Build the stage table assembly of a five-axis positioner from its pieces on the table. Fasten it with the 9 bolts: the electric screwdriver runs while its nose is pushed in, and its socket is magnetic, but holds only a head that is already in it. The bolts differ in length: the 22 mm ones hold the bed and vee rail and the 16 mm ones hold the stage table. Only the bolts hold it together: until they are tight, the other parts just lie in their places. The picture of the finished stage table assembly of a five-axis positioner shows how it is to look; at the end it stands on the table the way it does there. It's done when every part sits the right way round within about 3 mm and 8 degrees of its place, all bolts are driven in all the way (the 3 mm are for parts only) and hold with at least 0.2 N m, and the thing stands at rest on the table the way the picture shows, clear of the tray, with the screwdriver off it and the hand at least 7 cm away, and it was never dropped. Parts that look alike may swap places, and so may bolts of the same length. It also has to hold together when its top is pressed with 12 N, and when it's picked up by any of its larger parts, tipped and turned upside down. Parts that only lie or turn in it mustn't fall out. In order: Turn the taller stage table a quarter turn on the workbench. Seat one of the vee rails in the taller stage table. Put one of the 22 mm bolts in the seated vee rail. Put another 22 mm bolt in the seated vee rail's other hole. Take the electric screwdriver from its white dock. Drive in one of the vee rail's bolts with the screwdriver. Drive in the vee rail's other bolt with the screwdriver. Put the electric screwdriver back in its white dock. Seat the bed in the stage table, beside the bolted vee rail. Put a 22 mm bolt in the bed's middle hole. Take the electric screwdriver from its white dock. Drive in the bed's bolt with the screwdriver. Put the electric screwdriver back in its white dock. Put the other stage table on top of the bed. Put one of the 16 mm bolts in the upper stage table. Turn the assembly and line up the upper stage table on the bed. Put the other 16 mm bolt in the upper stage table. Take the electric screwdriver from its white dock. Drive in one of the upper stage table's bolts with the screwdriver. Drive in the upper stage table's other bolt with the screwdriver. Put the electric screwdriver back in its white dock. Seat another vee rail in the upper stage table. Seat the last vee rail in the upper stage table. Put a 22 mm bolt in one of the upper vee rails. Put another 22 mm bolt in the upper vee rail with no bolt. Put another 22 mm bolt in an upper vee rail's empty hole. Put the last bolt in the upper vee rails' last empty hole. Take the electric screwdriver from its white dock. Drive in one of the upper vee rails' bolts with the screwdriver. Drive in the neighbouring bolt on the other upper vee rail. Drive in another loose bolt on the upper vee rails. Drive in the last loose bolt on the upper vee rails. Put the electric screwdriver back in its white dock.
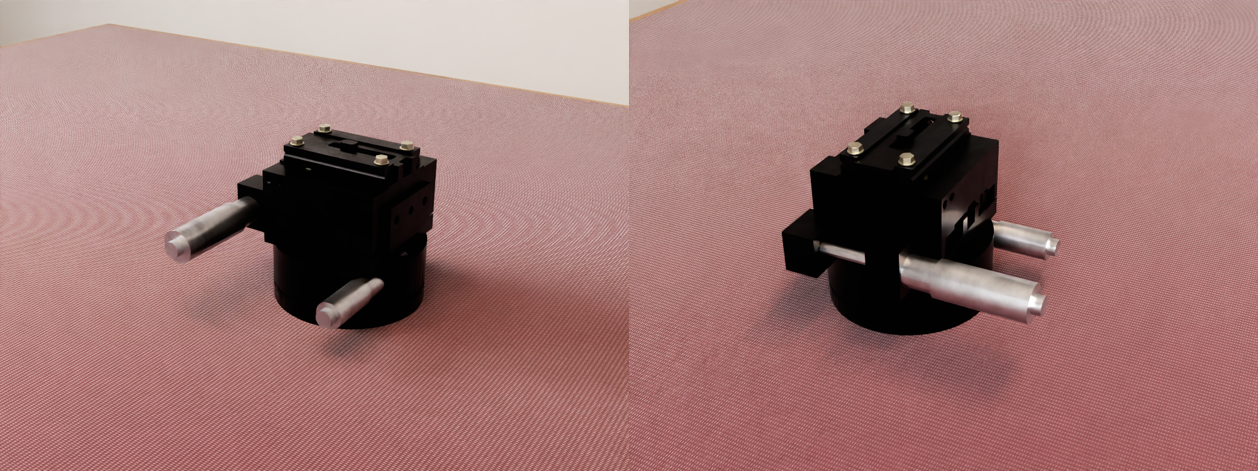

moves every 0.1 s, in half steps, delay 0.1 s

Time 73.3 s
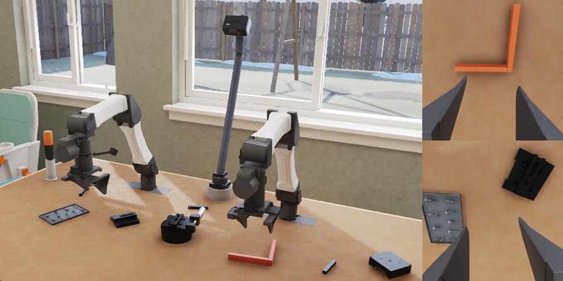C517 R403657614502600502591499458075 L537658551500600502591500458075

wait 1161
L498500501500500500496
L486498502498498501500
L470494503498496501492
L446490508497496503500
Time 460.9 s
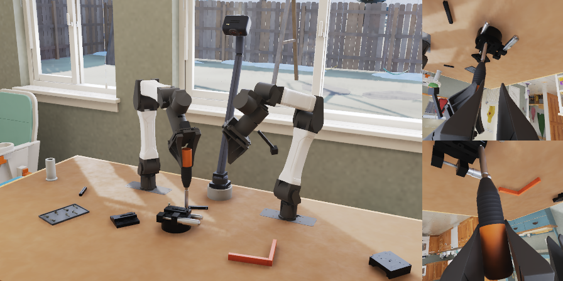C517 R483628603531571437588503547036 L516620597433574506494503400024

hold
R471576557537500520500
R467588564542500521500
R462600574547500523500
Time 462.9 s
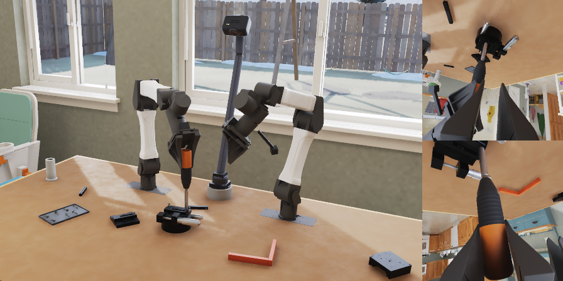C517 R482630604531571437588503547036 L516620597433574506494503400024

hold
hold
hold
hold
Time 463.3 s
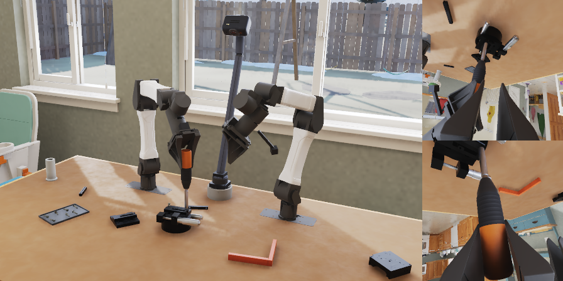C517 R482630604531571437588503547036 L516620597433574506494503400024

hold
hold
hold
hold
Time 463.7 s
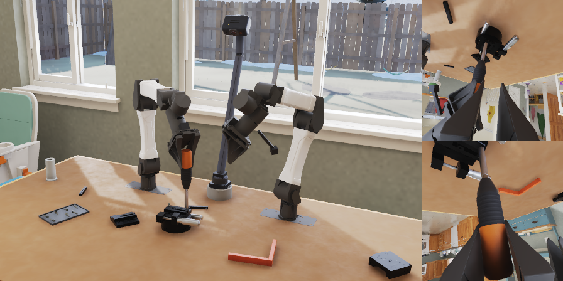C517 R482630604531571437588503547036 L516620597433574506494503400024

R456614589
hold
R456614589
hold
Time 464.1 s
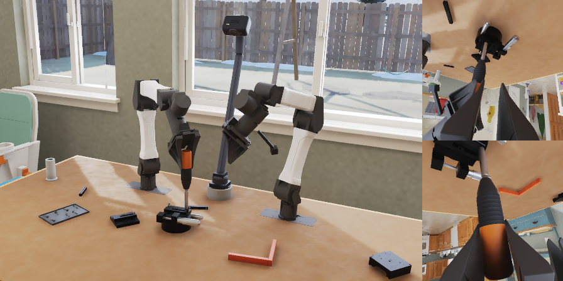C517 R482630604531571437588503547036 L516620597433574506494503400024

hold
hold
R454614589
hold
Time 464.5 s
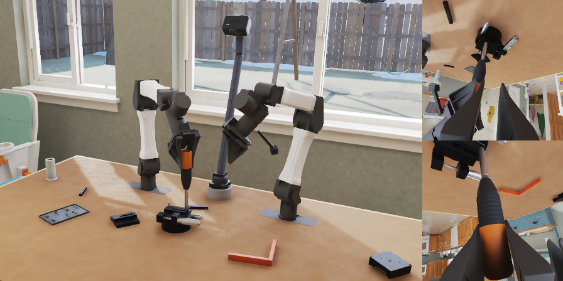C517 R482630604531571437588503547036 L516620597433574506494503400024

hold
R457616591
hold
hold
